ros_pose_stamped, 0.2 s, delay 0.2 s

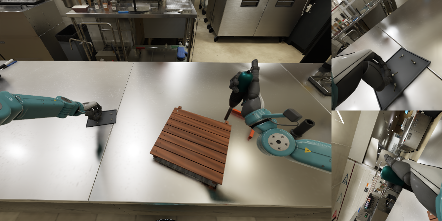R 511 -182 352, 49 78 38, 86 -51 -5, 0, tips 66 97 78, 20 30 83, 5 25 67. L 635 359 -3, 0 -17 -99, -100 2 0, 0, tips 18 -41 105, 20 -54 107, 7 -45 63. Base. Head 0 48. Camera 151 0 589, 67 0 -74, 0 -100 0
right_pose: {position: {x: 0.5107, y: -0.1820, z: 0.3520}, orientation: {x: -0.493, y: -0.255, z: -0.717, w: 0.423}}
right_gripper: {position: 0.0000}
right_thumb: {thumb_x: 0.0656, thumb_y: 0.0966, thumb_z: 0.0778}
right_index: {index_x: 0.0197, index_y: 0.0300, index_z: 0.0827}
right_middle: {middle_x: 0.0045, middle_y: 0.0248, middle_z: 0.0674}
left_pose: {position: {x: 0.6345, y: 0.3594, z: -0.0026}, orientation: {x: 0.697, y: -0.712, z: 0.060, w: 0.061}}
left_gripper: {position: 0.0000}
left_thumb: {thumb_x: 0.0184, thumb_y: -0.0405, thumb_z: 0.1052}
left_index: {index_x: 0.0198, index_y: -0.0535, index_z: 0.1068}
left_middle: {middle_x: 0.0065, middle_y: -0.0447, middle_z: 0.0628}
base: {forward: 0.0000, left: 0.0000, turn_left: 0.000}
head: {pan: -0.001, tilt: 0.839}

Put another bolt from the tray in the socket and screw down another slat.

right_pose: {position: {x: 0.5109, y: -0.1818, z: 0.3524}, orientation: {x: -0.495, y: -0.256, z: -0.715, w: 0.422}}
right_thumb: {thumb_x: 0.0646, thumb_y: 0.0960, thumb_z: 0.0795}
right_index: {index_x: 0.0208, index_y: 0.0304, index_z: 0.0711}
right_middle: {middle_x: 0.0055, middle_y: 0.0291, middle_z: 0.0601}
left_pose: {position: {x: 0.6326, y: 0.3578, z: 0.0130}, orientation: {x: 0.697, y: -0.711, z: 0.061, w: 0.063}}
left_gripper: {position: 0.0001}
left_thumb: {thumb_x: 0.0183, thumb_y: -0.0461, thumb_z: 0.1026}
left_index: {index_x: 0.0203, index_y: -0.0470, index_z: 0.1038}
left_middle: {middle_x: 0.0066, middle_y: -0.0447, middle_z: 0.0627}
base: {forward: 0.0000, left: 0.0002, turn_left: 0.000}
